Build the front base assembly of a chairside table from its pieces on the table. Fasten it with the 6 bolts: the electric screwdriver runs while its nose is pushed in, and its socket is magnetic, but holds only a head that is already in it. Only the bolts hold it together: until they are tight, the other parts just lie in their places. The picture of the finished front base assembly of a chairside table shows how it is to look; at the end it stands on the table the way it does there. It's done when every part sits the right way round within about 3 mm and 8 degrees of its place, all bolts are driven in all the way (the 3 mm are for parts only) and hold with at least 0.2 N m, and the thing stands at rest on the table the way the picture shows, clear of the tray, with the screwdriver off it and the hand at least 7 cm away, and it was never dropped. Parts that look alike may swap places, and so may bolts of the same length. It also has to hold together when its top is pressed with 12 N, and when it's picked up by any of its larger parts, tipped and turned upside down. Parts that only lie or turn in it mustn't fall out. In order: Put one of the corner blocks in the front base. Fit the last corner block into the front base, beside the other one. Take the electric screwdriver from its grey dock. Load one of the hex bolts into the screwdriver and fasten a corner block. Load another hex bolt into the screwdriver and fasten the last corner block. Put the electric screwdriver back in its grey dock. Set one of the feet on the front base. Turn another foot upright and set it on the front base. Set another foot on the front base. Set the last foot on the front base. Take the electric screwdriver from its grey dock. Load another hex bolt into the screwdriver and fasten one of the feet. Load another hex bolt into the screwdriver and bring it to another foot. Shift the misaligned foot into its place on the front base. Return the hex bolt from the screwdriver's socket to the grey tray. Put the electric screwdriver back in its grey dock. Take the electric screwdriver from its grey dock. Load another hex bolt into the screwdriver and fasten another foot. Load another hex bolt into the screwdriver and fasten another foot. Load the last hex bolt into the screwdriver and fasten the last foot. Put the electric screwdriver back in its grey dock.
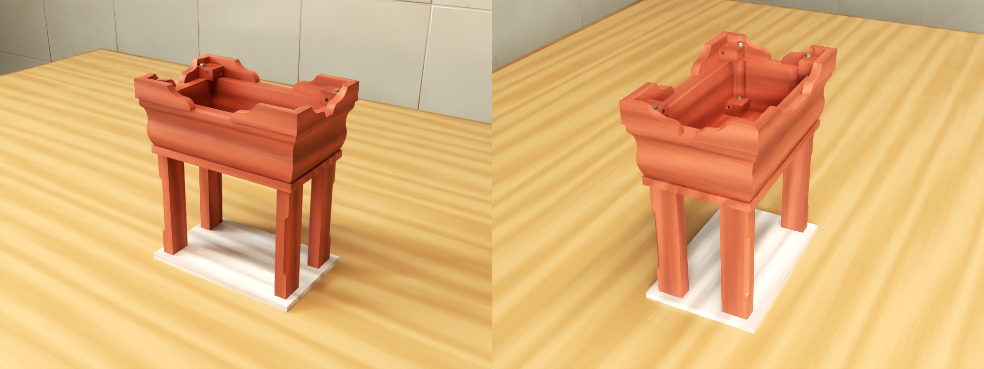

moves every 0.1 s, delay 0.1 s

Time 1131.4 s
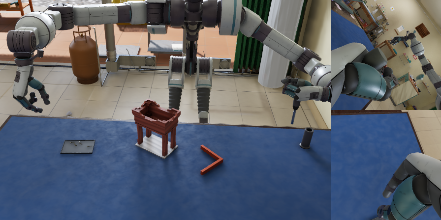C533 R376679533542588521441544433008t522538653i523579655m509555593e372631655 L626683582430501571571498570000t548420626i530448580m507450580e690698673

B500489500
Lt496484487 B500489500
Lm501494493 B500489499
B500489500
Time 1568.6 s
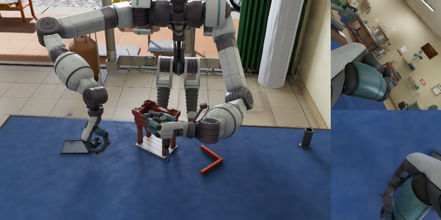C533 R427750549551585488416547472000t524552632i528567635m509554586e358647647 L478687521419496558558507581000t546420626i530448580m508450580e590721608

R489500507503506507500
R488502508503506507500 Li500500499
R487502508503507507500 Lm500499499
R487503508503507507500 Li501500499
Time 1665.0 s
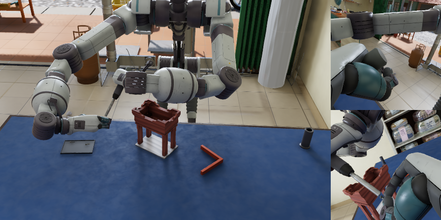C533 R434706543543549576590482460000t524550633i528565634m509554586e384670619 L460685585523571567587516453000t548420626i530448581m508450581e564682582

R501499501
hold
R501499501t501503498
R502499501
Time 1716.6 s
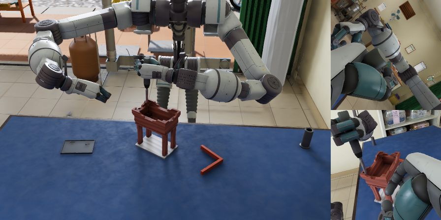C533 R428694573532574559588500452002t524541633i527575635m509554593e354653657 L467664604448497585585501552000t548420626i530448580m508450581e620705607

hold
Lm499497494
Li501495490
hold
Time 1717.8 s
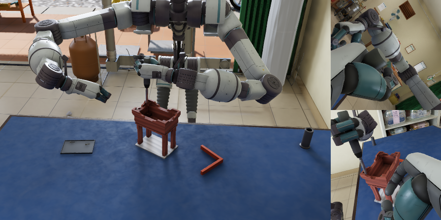C533 R428694573532574559588500452002t524541633i527575635m509554593e354653657 L467664604448497585585501552000t548420626i530448580m507450581e620705607

hold
Lt495491493i501495490
hold
hold
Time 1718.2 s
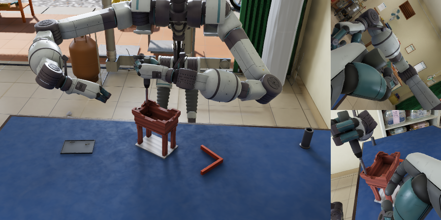C533 R428694573532574559588500452002t524541633i527575635m509554593e354653657 L467664604448497585585501552000t548420626i530448580m507450581e620705607

hold
Lm500497494
hold
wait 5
Li500494490
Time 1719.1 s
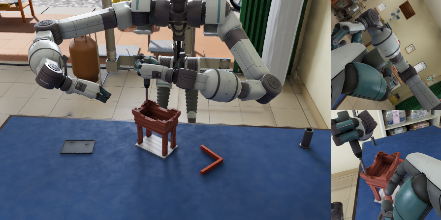C533 R428694573532574559588500452002t524541633i527575635m509554593e354653657 L467664604448497585585501552000t547420626i530448580m508450581e620705607

hold
Lt496491494
hold
Li501495489m501497495
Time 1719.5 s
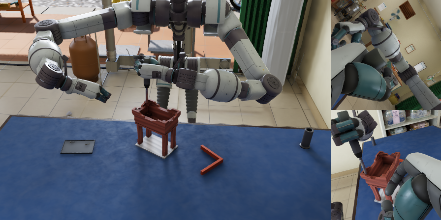C533 R428694573532574559588500452002t524541633i527575635m509554593e354653657 L467664604448497585585501552000t547420626i529448581m507450581e620705607

Lt496491493
hold
hold
Li501495490
Lm500497494
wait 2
Li502495489
Lm500497495
hold
Lt496491493m499497495
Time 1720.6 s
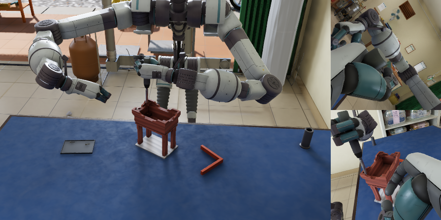C533 R428694573532574559588500452002t524541633i527575635m509554593e354653657 L467664604448497585585501552000t547420625i530448580m507450581e620705607

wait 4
Li501495490
hold
hold
hold
L500502499m500497494
hold
hold
L500502499t497491494
L500503499
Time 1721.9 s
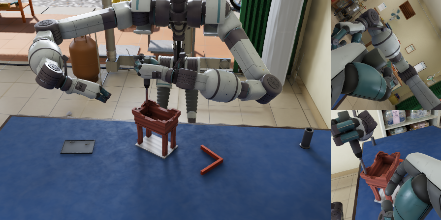C533 R428694573532574559588500452002t524541633i527575635m509554593e354653657 L467664604448497585585501552000t548420625i530448580m507450581e620705607

hold
hold
L500502500
hold
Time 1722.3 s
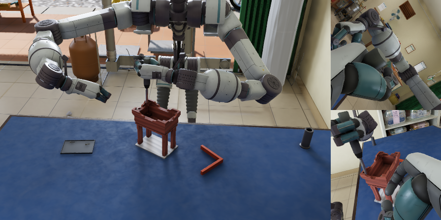C533 R428694573532574559588500452002t524541633i527575635m509554593e354653657 L467664604448497585585501552000t548420626i530448580m507450581e620705607

hold
Lt496491493
L500503499i500494490m500497494
hold
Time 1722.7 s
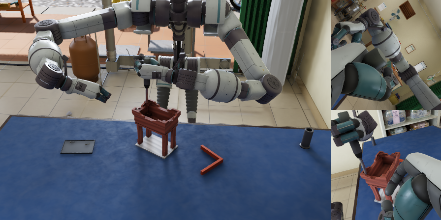C533 R428694573532574559588500452002t524541633i527575635m509554593e354653657 L467664604448497585585501552000t548420626i530448580m507450581e620705607

hold
Lt496491494
hold
L500503499i501495490
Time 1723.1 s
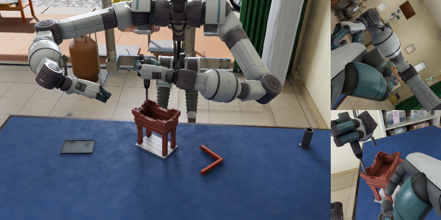C533 R428694573532574559588500452002t524541633i527575635m509554593e354653657 L467665604448497585585501552000t547420626i529448581m508450581e620705607

hold
hold
hold
Lm501497495
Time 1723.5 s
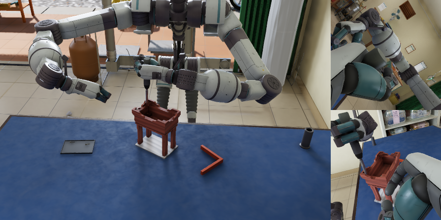C533 R428694573532574559588500452002t524541633i527575635m509554593e354653657 L467665604448497585585501552000t548420626i530448580m508450581e620705607

hold
L501503499i501495489
Lm500498494
hold
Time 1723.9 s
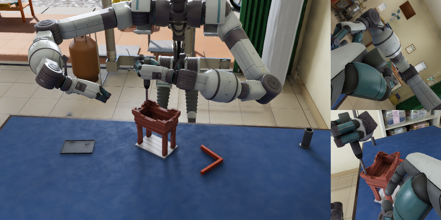C533 R428694573532574559588500452002t524541633i527575635m509554593e354653657 L467665603448497585585501552000t548420626i530448581m508449581e620705608

hold
hold
L499503500
Lm499498494
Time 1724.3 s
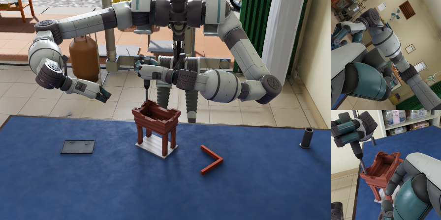C533 R428694573532574559588500452002t524541633i527575635m509554593e354653657 L467665604448497585585501552000t548420626i530448581m508450581e620705608

hold
hold
Lm500498494
Lt496492493i502495489
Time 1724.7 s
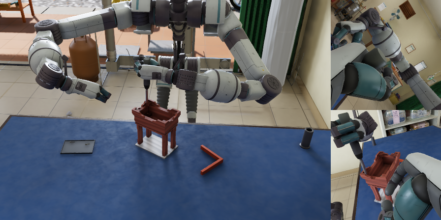C533 R428694573532574559588500452002t524541633i527575635m509554593e354653657 L467665604448497585585501552000t548420626i530448581m507450581e620705607

hold
hold
Lt496492494i501495489
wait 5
L504500497503500503500
L511496492505500507500
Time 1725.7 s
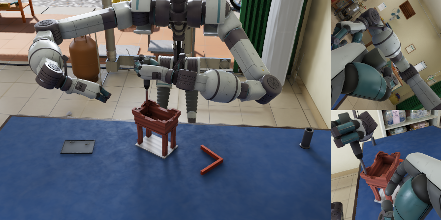C533 R428694573532574559588500452002t524541633i527575635m509554593e354653657 L467665604448497585585502552000t548420625i530448580m508450581e620706608

L516494488508500510500t496492495
L519494486509500511500
L520496485510500512500
L521497484509500512500
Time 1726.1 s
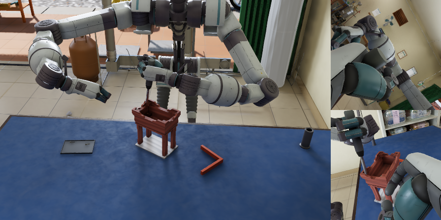C533 R428694573532574559588500452002t524541633i527575635m509554593e354653657 L473662599449483584585508553000t548420626i530448580m508450581e618717617

L521498485509500512500i501495489e485535528
L521500486509501512500e479538531
L516501489507501509500e478532527
L509499494
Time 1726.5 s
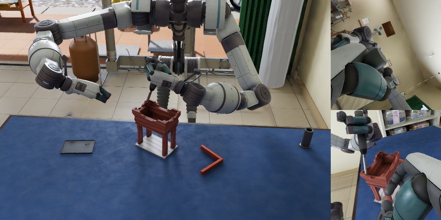C533 R428694573532574559588500452002t524541633i527575635m509554593e354653657 L482661593454464581583515554000t548420626i530448580m508450581e611731628

L503497499501500501500e492507505
L501495499
L501492499
L503488498m500497495
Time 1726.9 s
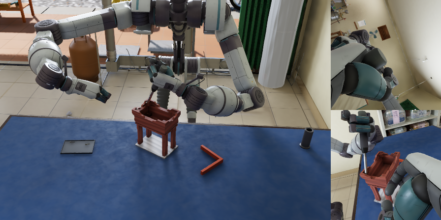C533 R428694573532574559588500452002t524541633i527575635m509554593e354653657 L483659592454461580582515555000t548420626i530448580m508450580e610733629

L503490499
hold
hold
hold
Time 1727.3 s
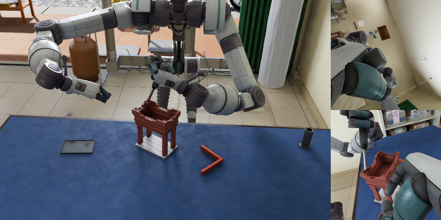C533 R428694573532574559588500452002t524541633i527575635m509554593e354653657 L484656591454461580582515555000t548420626i530448580m508450580e610732628

hold
L500499500
hold
hold
Li500495489
hold
hold
Li501495489
Lm500496495
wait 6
Lt496491494i502495489
hold
hold
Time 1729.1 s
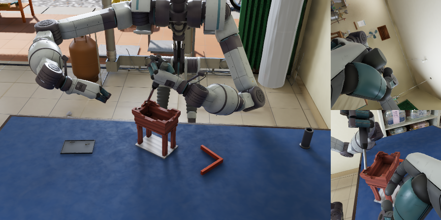C533 R428694573532574559588500452002t524541633i527575635m509554593e354653657 L484656591454461580582516555000t548420626i530448580m508450581e610732628

hold
Lt496491493m500497495
hold
hold
hold
hold
hold
hold
Li501495490
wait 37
Li501495490
hold
hold
hold
hold
hold
hold
hold
Lt496491493
hold
hold
hold
hold
hold
hold
hold
hold
hold
hold
hold
hold
hold
hold
hold
hold
hold
hold
hold
hold
hold
hold
hold
Lt496492494
hold
hold
hold
hold
hold
Lm501497494
hold
hold
hold
Lm500497495
hold
hold
hold
Lm500496495
hold
hold
Lm499497495
hold
hold
hold
Lt497492494
hold
Lm500497494
hold
hold
hold
Lm501496495
hold
hold
hold
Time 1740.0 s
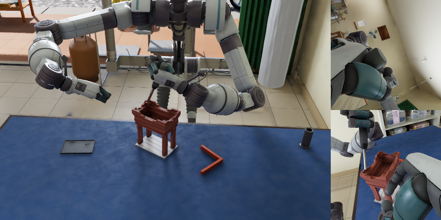C533 R428694573532574559588500452002t524541633i527575635m509554593e354653657 L484656591454461580582516555000t548420626i530448580m507450580e610732628

Lt496492495
hold
hold
Lm500497494
hold
hold
Lm499497495
hold
hold
hold
Lt496491494
hold
Lm500496495
hold
hold
hold
Lm501497495
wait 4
Lt496491493
hold
Lm500497495
R497506500499501502500 L496499500497501499500
R491518499497504504500 L489498499493501498500
R485531498495508507500 L480500499485502496500
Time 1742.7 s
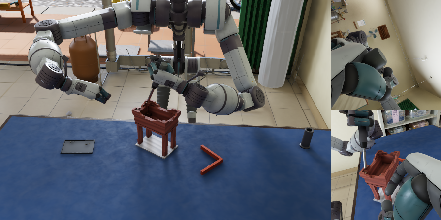C533 R427697573531576557587502450002t524541633i527575635m509554593e353653659 L482656591455464582583517553000t548420626i530448580m508450581e608731626

R479541497492512510500 L472506500476504494500m499497494
R477546498490516514500 L470509502471506493500t496492494e479469456
R475549499487520516500 L471510503469507493500
R475550500486522517500e487492541 L474509503468509494500
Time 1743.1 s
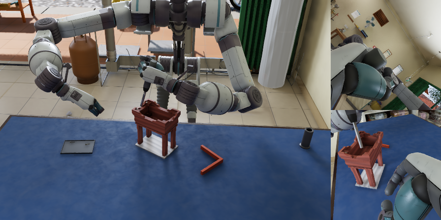C533 R417716571527587541573509432002t524541633i527575635m509554593e349653670 L471661592460499592588527539000t548420626i530448580m507450580e600721611

R475550499485522518500 L475509503468511495500
R476548498485521516500 L476510503468512496500
R478547499486519514500 L475513504469513497500m500496495
R481542501488516511500 L476516504471514497500e468465471
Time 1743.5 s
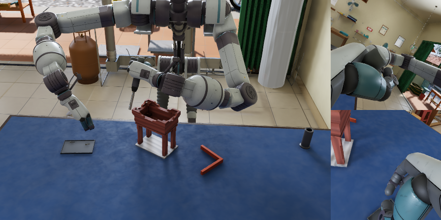C533 R407736569515597519548509413002t524541633i527575635m509554593e346652683 L462668593476539589594534510000t548420626i530448580m507450580e586708597

R486538501490511509500 L478519505473515498500
R491532501493507506500 L483519504477513499500
R497528500496504503500 L487519503483510499500m501497495
R500519500 L492513501489506499500
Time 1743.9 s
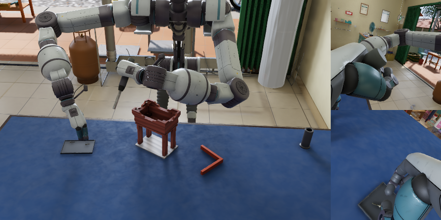C533 R402749569509599508537505407002t524541633i527575635m509554593e346654686 L455677594492564576593531483000t548420626i530448580m507450581e575699590

R501509500 L496506501
R500502500499500501500 L500500500498501500500m500497494
hold
hold
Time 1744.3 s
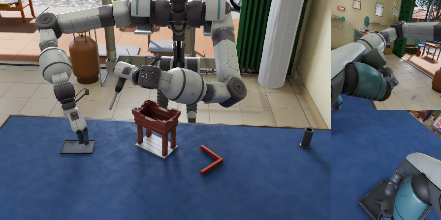C533 R402752569508599507537504407002t524541633i527575635m509554593e346654685 L455679594495567574593530479000t548420626i530448580m508450581e573698590

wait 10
Lm499497494
hold
hold
hold
hold
Lm500497495
hold
hold
hold
Lm501497495
hold
hold
hold
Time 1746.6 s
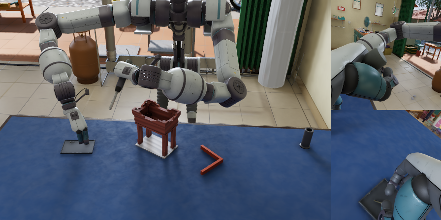C533 R402752569508599507537504407002t524541633i527575635m509554593e346654686 L455679594495567574593530479000t547420625i530448580m508450581e573698590

hold
hold
Lm500497494
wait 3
Lt495492493
Lm499497494
R501503501
R504508502499500500500 Lt496492494
R505513503
R503513503499499499500
R501510501
